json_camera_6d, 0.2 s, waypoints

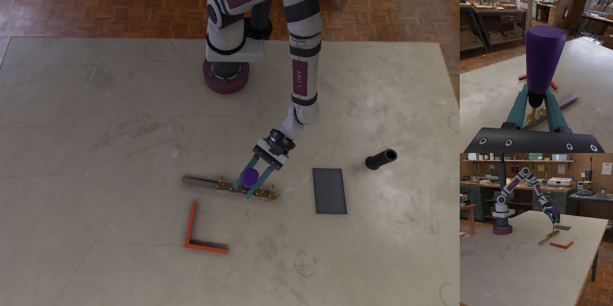R 35 94 628, -57 78 27, -76 -62 18, 29. Camera 781, 1 -30 -95
{"arm": {"position": [0.035, 0.094, 0.628], "rotation": [-0.312, 0.104, -0.944, -0.763, -0.619, 0.184], "gripper": 0.029}}

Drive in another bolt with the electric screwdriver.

{"arm": {"position": [0.035, 0.093, 0.626], "rotation": [-0.320, 0.104, -0.942, -0.767, -0.612, 0.193], "gripper": 0.000}}
